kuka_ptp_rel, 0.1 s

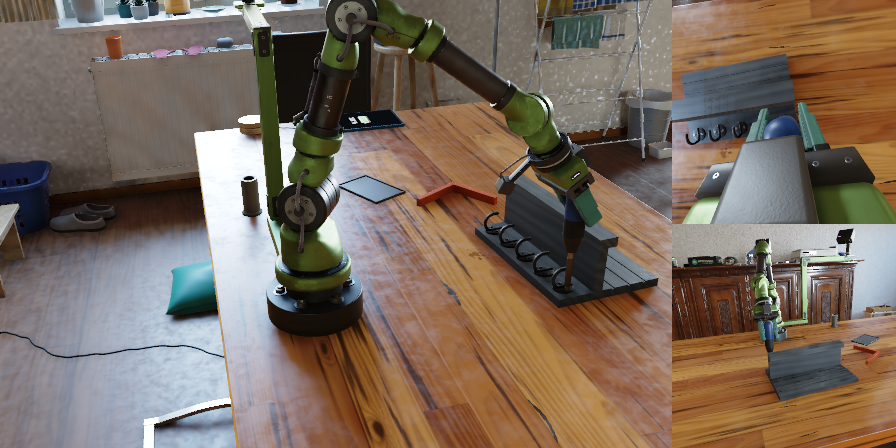R joints 29 10 14 116 13 28 -45, 450 -92 931, 53 3 -84, 9 -100 2, 40. Camera -171 -1057 1447, 18 88 -44, 97 -22 -4

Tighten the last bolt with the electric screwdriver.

PTP_REL {A1 0.08, A2 0.20, A3 0.06, A4 0.14, A5 0.27, A6 -0.36, A7 -0.17}
GRIP(0.1)
